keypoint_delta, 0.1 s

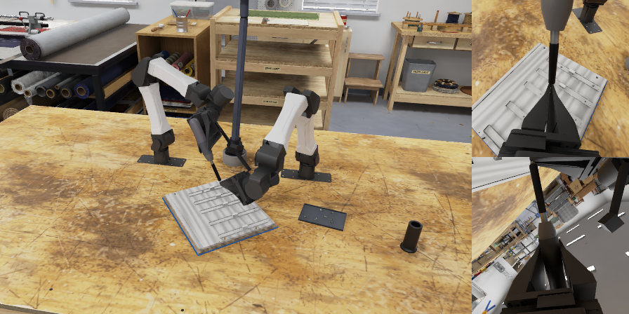R -88 579 1085, -24 21 -95, 83 -45 -32, 31. L -30 689 1053, -70 62 36, 55 15 82, 2. Camera 798, 1 49 87, 100 -2 0

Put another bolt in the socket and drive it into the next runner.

R500500500505498498497502501 L499499499500498501506503508
